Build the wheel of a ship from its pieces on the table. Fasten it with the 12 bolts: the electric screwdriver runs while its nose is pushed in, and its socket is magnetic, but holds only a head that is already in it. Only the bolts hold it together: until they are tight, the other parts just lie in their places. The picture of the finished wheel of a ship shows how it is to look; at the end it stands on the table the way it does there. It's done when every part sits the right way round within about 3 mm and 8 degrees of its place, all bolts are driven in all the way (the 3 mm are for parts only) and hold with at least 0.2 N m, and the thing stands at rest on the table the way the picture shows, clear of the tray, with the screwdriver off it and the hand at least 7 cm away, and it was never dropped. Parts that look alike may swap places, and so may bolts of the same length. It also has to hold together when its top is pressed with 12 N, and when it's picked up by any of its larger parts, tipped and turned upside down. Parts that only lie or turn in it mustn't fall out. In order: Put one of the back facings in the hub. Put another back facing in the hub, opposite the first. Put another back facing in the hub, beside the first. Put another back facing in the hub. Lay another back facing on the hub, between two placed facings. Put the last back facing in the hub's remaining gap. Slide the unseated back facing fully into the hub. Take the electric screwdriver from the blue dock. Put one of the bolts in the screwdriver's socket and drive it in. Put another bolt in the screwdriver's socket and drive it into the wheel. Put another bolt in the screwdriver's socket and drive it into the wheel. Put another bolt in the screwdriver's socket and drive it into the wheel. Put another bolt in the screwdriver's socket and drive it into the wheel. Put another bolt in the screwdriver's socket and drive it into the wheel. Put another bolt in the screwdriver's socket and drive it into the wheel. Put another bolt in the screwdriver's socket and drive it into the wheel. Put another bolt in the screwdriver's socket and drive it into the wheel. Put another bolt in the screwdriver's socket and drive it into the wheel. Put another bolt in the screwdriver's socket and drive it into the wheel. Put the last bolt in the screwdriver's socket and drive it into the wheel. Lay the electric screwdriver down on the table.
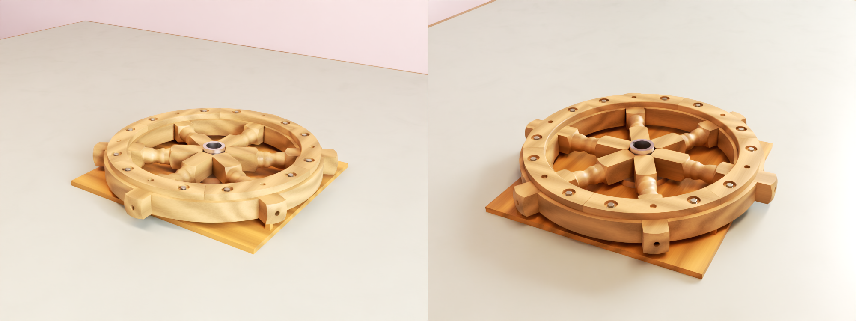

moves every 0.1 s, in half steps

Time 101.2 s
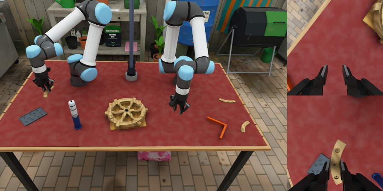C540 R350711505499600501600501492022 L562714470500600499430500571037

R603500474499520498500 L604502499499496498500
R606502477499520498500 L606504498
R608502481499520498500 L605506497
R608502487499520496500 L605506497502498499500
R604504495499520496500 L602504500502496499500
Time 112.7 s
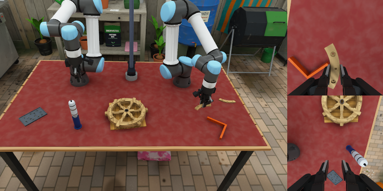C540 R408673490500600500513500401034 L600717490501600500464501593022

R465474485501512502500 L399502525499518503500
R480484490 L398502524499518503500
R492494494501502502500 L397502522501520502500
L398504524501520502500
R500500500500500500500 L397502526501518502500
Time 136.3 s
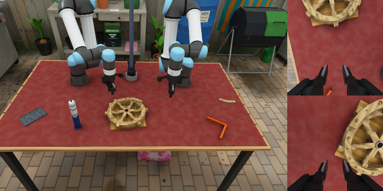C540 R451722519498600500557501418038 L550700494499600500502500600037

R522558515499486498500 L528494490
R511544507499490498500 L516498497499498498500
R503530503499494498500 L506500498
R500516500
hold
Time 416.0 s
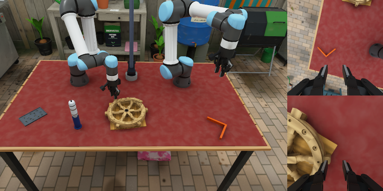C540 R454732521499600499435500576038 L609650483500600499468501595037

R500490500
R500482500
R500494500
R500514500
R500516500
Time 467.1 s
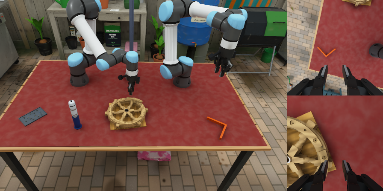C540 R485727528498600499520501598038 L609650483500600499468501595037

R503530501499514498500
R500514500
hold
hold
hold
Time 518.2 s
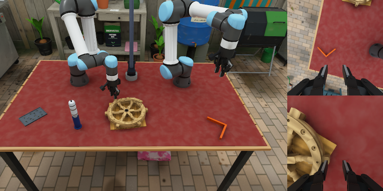C540 R453732521499600500435499576038 L609650483500600499468501595037

R500500500
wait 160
R500498500
R500488500
R502482499
R502496499
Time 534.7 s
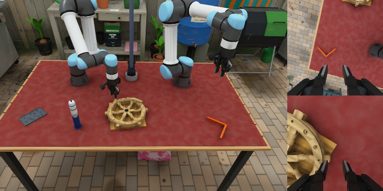C540 R454730521499600500435500576038 L609650483500600499468501595037

R500514500
R500514500
R500506500
hold
hold
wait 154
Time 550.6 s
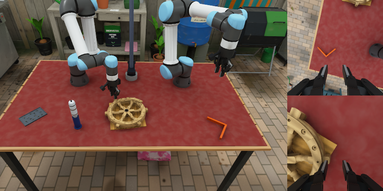C540 R454732521499600500435500576038 L609650483500600499468501595037

R500494500
R500484500
R499488498
R500508500
R500516500
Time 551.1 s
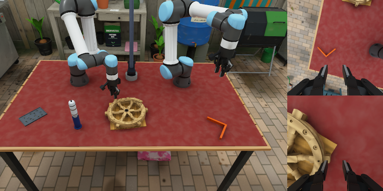C540 R454732521499600500435499576038 L609650483500600499468501595037

R498510501
hold
hold
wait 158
R500492500
R502482499
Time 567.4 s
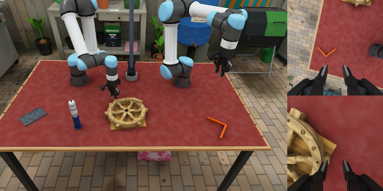C540 R453732521499600500435500576038 L609650483500600499468501595037

R502490499
R500510500
R500516500
hold
hold
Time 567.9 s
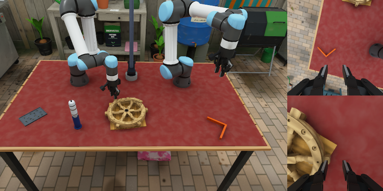C540 R454732521499600500435499576038 L609650483500600499468501595037

hold
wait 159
R500490500
R500482500
R500494500
R500514500
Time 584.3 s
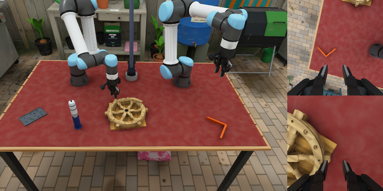C540 R454731521499600500435500576038 L609650483500600499468501595037

R500516500
hold
hold
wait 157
R500496500
R500486500
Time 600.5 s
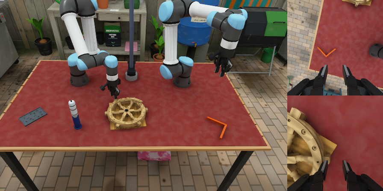C540 R454732521499600500435500576038 L609650483500600499468501595037

R500484500
R500502500
R500518500
hold
hold
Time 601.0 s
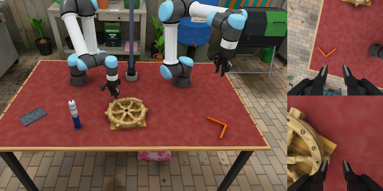C540 R454733521499600500435499576038 L609650483500600499468501595037

hold
R498500501
hold
R500500500
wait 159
R500498500
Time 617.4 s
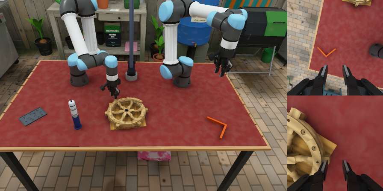C540 R453732521499600500435500576038 L609650483500600499468501595037

R500488500
R500482500
R500498500
R500516500
R500514500
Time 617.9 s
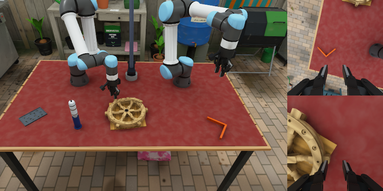C540 R453732521499600500435499576038 L609650483500600499468501595037

hold
hold
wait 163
R500496500
R500486500
R500484500
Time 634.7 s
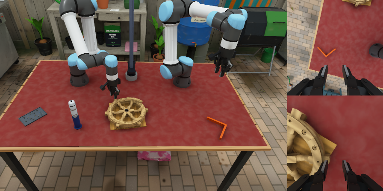C540 R453732521499600500435500576038 L609650483500600499468501595037

R500502500
R499518498
R500514500
R500504500
hold
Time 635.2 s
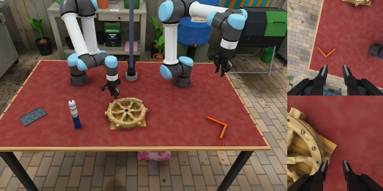C540 R454733521499600500435499576038 L609650483500600499468501595037

hold
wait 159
R500492500
R503480501
R503488501
R503510501
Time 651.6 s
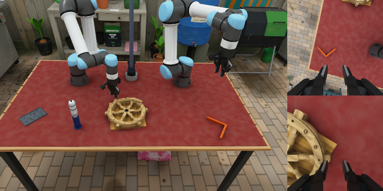C540 R454731521499600500435500576038 L609650483500600499468501595037

R503518501
hold
hold
hold
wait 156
R499492498
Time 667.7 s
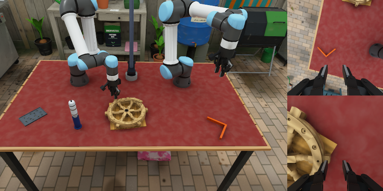C540 R454732521499600500435499576038 L609650483500600499468501595037

R497482499
R497490499
R497510499
R497516499
R500508500
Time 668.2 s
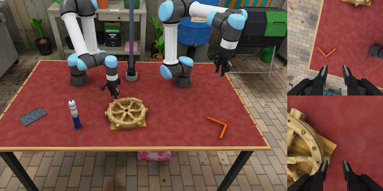C540 R453732521499600500435499576038 L609650483500600499468501595037

hold
R500500500
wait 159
R500498500
R500488500
R501484502
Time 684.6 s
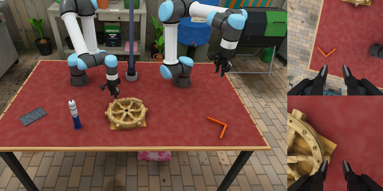C540 R454731521499600500435500576038 L609650483500600499468501595037

R500500500
R500516500
R498516501
hold
hold
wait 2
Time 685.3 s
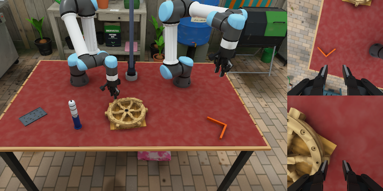C540 R453733521499600500435500576038 L609650483500600499468501595037

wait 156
R500496500
R502486499
R502482499
R500500500
R500516500
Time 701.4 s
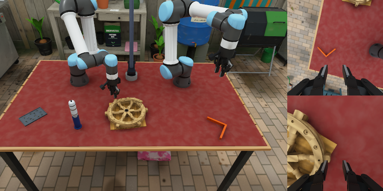C540 R454731521499600500435500576038 L609650483500600499468501595037

R500514500
hold
hold
hold
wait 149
R500496500
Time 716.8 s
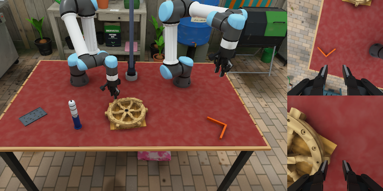C540 R454733521499600500435499576038 L609650483500600499468501595037

R500484500
R500484500
R500504500
R500518500
R500514500
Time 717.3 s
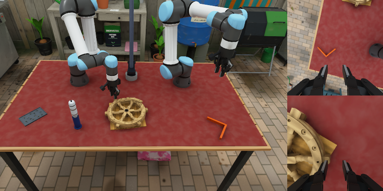C540 R454733521499600500435499576038 L609650483500600499468501595037

hold
hold
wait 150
R500498500
R499490498
R499482498
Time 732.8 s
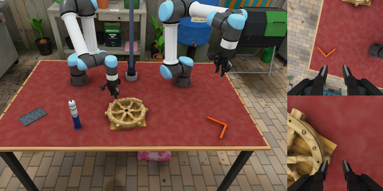C540 R454731521499600500435500576038 L609650483500600499468501595037

R500492500
R501512502
R500516500
R500506500
hold
hold
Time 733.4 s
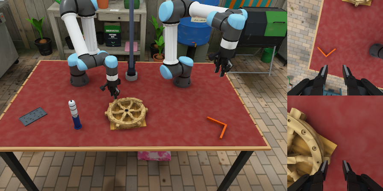C540 R454732521499600500435500576038 L609650483500600499468501595037

hold
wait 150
R500494500
R500482500
R500488500
R500508500
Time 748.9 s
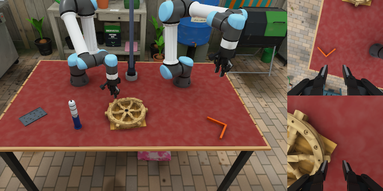C540 R454730521499600500435500576038 L609650483500600499468501595037

R500516500
hold
hold
R500500500
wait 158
R500492500
R500480500
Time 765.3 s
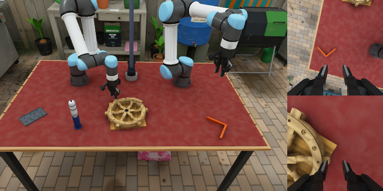C540 R454732521499600500435500576038 L609650483500600499468501595037

R501490502
R501510502
R500516500
R500508500
hold
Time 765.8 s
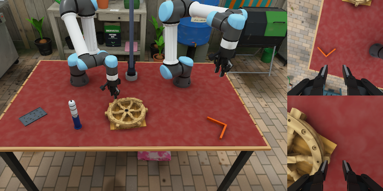C540 R454732521499600500435499576038 L609650483500600499468501595037

hold
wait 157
R500490500
R502474499500502500500
R506454500500508500500
R511438502500516500500
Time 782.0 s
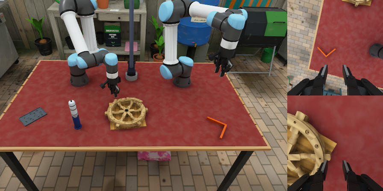C540 R454727521499600500437500577038 L609650483500600499468501595037

R527436505500526500500
R543444508500538500500
R560466515501546502500
R572490517501548502500
R574512518502548499500
